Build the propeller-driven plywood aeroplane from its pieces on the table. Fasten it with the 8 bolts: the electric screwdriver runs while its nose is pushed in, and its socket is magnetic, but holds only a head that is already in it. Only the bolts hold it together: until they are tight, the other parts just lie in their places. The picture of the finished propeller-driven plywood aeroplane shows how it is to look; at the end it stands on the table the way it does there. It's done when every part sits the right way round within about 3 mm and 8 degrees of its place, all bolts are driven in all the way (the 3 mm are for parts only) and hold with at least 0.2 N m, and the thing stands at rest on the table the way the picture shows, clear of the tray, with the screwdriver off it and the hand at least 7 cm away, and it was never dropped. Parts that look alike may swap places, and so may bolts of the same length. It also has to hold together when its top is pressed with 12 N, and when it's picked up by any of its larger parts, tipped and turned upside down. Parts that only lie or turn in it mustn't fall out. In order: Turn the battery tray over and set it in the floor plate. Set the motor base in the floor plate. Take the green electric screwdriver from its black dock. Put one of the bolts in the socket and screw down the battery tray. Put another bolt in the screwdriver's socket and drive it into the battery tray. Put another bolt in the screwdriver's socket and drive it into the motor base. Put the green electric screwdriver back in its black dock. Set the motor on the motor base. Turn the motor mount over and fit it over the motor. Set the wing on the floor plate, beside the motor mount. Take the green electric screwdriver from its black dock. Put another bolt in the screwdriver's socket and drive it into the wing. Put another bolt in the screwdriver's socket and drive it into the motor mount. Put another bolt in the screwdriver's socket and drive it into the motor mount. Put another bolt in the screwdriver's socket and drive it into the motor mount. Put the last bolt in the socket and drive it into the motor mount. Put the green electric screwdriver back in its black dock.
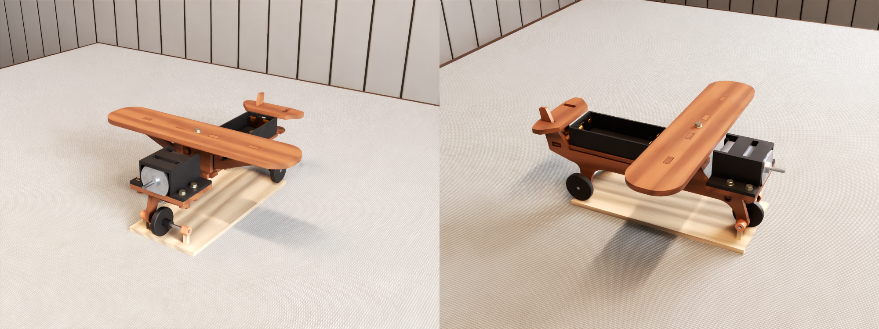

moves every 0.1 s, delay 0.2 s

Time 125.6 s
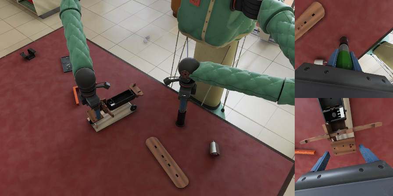C548 R439740448502600498559498419092e413643566 L545725447500600502526498597033e660654401

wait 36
R499497503500501500500
R498495505500502500500 L500496502
R496490510499506500495 L501491502
R494484516499511500500 L500484503
R492479524500516500488 L500473503
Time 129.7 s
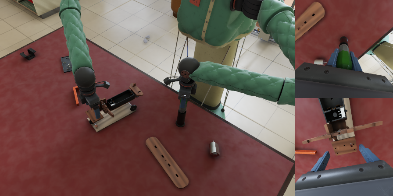C548 R438738449501600498557498418092e412642567 L545725448500600502526498597033e660654401

R490479531500520500500 L501465502
R487482535500524500493 L501460500
R485488538500526500500 L500457500e496481498
R484496539500526500492e494502532 L497459501
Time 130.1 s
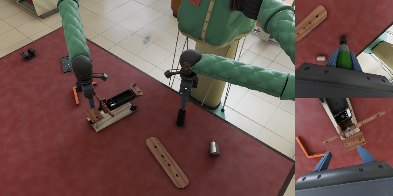C548 R434730460501600497533497406073e409638578 L545713448500600502526498597033e661650401

R484503541500527499500 L494463503
R483504541500529500492 L487467507
R483509542501528500500 L480479513499501499500
R482507541500528500493e498504533 L472484516499502500500
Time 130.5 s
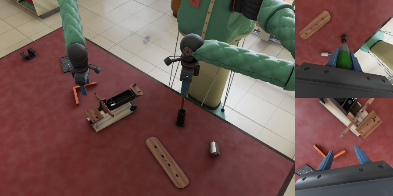C548 R427730477500600497492497400058e406637596 L544697448500600502526498597033e660642401

R483507540500528500500 L466490519500503500500
R484506540500528500492 L465492520500503500500
R485506541500528500500 L463492520500503500500
R485504539500527500492 L463492519500503501500
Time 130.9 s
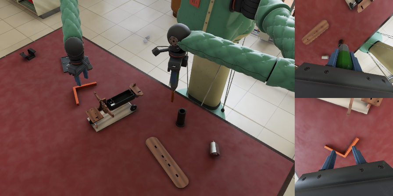C548 R419733495499600498451497413043e405639613 L530691455501600501529498596033e644639398

R485503540500528500500e503502531 L463493518500503501500e452498502
R485503540500528500492 L464494517500503501500
R485503541500528500500 L463494518500503501500
R485505540501527500493 L464494518500502500500
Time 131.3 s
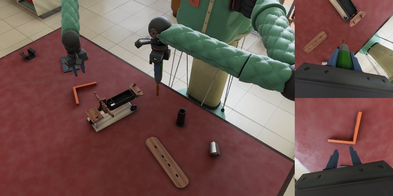C548 R411736512498600498418497442027e406640631 L513689463501600501533499594033e622638398

R485505539501528500500 L462493519500503500500
R486506538500528500494e508503527 L462494519500503501500e453498511
R487506538500528501500 L463494519500503501500
R487506538500528501500 L463493520500503501500
